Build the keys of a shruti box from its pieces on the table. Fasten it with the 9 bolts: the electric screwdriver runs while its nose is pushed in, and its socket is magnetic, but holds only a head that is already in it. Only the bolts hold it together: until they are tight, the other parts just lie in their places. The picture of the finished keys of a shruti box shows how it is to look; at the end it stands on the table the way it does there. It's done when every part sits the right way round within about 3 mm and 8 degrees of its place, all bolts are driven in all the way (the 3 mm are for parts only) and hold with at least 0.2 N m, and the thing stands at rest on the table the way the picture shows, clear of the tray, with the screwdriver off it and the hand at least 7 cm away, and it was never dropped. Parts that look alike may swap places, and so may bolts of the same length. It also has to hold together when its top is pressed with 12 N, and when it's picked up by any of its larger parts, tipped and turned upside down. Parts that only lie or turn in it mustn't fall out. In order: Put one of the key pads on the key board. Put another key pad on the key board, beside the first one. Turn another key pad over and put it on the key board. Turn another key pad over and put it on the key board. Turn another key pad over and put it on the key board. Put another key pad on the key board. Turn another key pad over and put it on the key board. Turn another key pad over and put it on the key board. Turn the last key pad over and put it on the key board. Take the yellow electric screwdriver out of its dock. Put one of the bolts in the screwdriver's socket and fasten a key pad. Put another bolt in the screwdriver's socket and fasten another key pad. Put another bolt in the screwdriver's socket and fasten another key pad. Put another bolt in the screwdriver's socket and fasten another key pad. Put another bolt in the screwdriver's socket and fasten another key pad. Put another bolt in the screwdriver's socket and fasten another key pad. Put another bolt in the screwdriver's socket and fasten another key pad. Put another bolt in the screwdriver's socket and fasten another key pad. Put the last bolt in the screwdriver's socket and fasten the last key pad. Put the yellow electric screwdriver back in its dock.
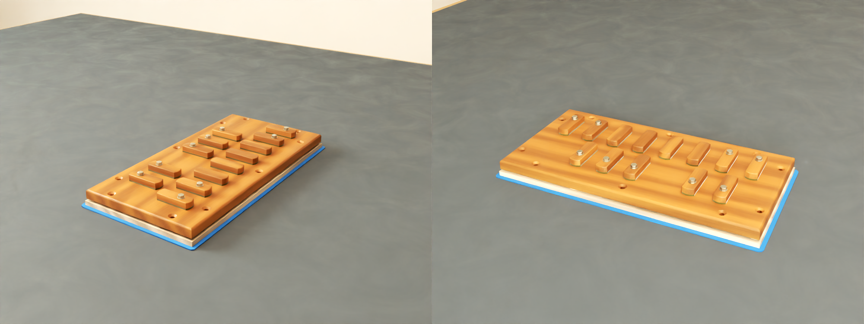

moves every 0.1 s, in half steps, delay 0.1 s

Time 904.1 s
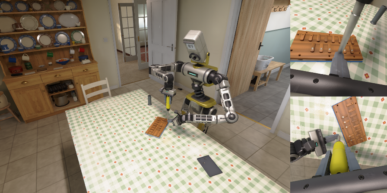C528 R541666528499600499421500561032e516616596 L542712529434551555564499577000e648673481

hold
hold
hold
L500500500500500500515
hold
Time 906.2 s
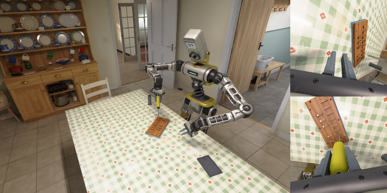C528 R522677554500600499421500561032e508621624 L563714487444573540452432556015e663653471

L542508416535432456500
R500498500 L539508420534430460500
L536508419532428461500
L536508419530426461500
L537508421529424463500
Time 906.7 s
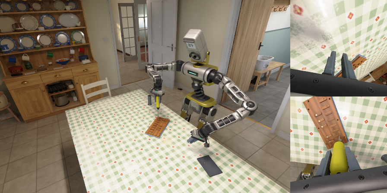C528 R522678554500600499421500561032e508622625 L574716465451582530413453488015e666646469

L539508420526422466500
L539506420525420470500
L537508421525420472500
L534510422522422473500
L531518434517432476500
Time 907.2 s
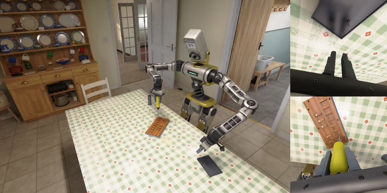C528 R522678554500600499421500561032e508622625 L584718443460590518438488422015e665643468

L527528449513448483500
L515536471507470491500
L505538489501488496500
L500524500
L500508500500500500500
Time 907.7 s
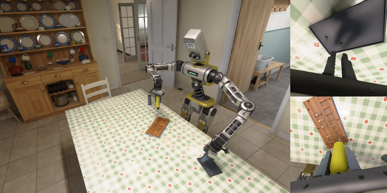C528 R522678554500600499421500561032e508622625 L589726434465593513467501406015e661646468

L500500500
hold
hold
hold
hold
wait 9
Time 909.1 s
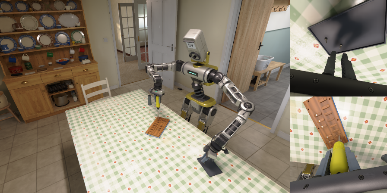C528 R522678554500600499421500561032e508622625 L589726434465593513467501406015e661647468

hold
hold
hold
hold
hold
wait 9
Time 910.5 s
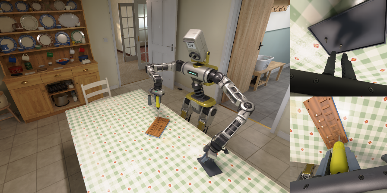C528 R522678554500600499421500561032e508622625 L589726434465593513467501406015e661647468

hold
hold
hold
hold
hold
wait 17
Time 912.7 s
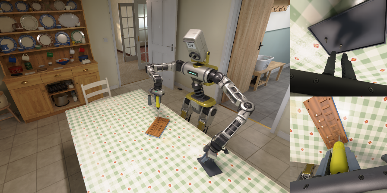C528 R522678554500600499421500561032e508622625 L589726434465593513467501406015e661647468

hold
hold
hold
hold
hold
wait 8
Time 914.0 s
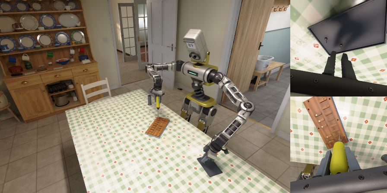C528 R522678554500600499421500561032e508622625 L589726434465593513467501406015e661647468

hold
hold
hold
hold
hold
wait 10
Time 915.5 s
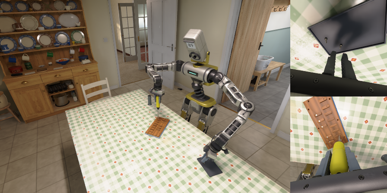C528 R522678554500600499421500561032e508622625 L589726434465593513467501406015e661647468

hold
hold
hold
hold
hold
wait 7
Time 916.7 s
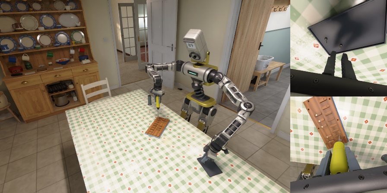C528 R522678554500600499421500561032e508622625 L589726434465593513467501406015e661647468

hold
hold
hold
hold
hold
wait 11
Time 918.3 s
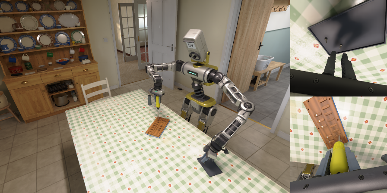C528 R522678554500600499421500561032e508622625 L589726434465593513467501406015e661647468

R500500500 L500502500500500500494
R500506500 L500514500
R500512500 L500522500
R500508500 L502518499
L501510498
L501506498
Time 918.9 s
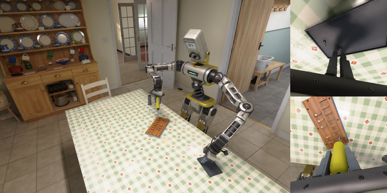C528 R522680554500600499421500561032e508623625 L589729434465593513467501406008e659649468

hold
L500502500
L499504502
R500500500
L500504500
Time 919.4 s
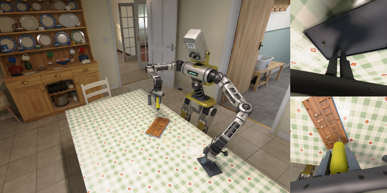C528 R522680554500600499421500561032e508623625 L589731434465593513467501406008e659649468

R500500500
R500500500 L500504500
hold
R500500500 L500504500
R500502500
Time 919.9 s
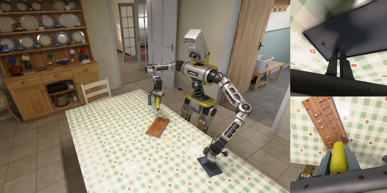C528 R522680554500600499421500561032e508623625 L589732434465593513467501406008e659650468

R500504500
hold
L500502500500500500492
hold
hold
hold
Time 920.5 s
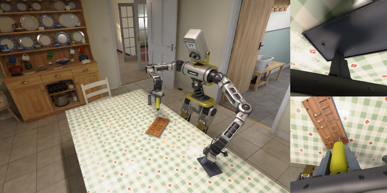C528 R522680554500600499421500561032e508623625 L589732434464593513467501406000e658650468

hold
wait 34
R500498500
R500492500
R500490500
hold
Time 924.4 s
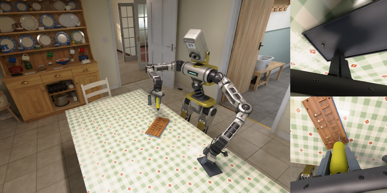C528 R522680554500600500421500561032e508623625 L589732434464593513467501406001e658650468

R500498500
R500500500
hold
R500500500
hold
R501500498
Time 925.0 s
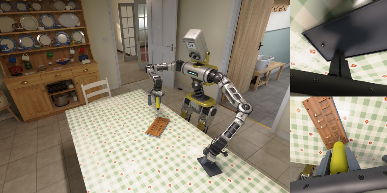C528 R522680554500600499421500561032e508623625 L589732434464593513467501406001e658650468

R501502498
hold
hold
R500500500
R500502500
R500502500
R500504500
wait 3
R500504500
hold
hold
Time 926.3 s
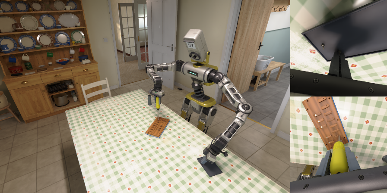C528 R522680554500600499421500561032e508623625 L589732434464593513467501406001e658650468

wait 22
R500500500
R500494500
R498490499
hold
hold
hold
R500500500
hold
R502502501
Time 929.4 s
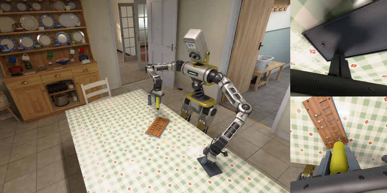C528 R521679554500600499421500561032e508623625 L589732434464593513467501406001e658650468

R501502502
hold
R500500500
hold
R502500501
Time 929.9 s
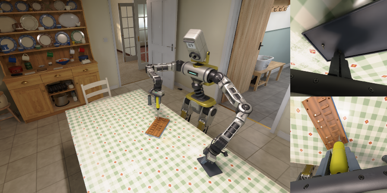C528 R522680554500600499421500561032e508623625 L589732434464593513467501406001e658650468

R502500501
hold
R500500500
R502502499
hold
hold
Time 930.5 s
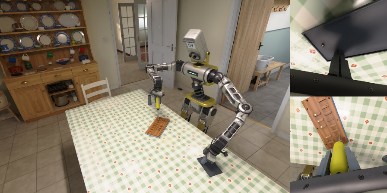C528 R522681555500600499421500561032e508623625 L589732434464593513467501406001e658650468

R500498500
hold
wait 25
R500502500 L500492500
R502506501 L499476502
R502508499 L492464514496514505500
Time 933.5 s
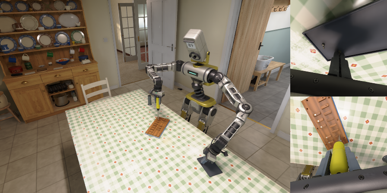C528 R522681554500600499421500561032e508624625 L589731434465593513467501406001e659650468

R502508499 L482466534491534510500
R500508500 L472476554487554517500
R499510502 L464482567483570522500
R499512502 L460484576480576526500
R500512500 L459486580477576529500
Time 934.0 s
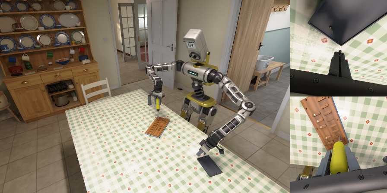C528 R522683554499600499421500561032e508624625 L582723447459589520430483430001e663646468

L461488580475574530500
R500510500 L461490580474572532500
L459490580474572534500
R498510501 L458490582471570535500
L461492580471570537500
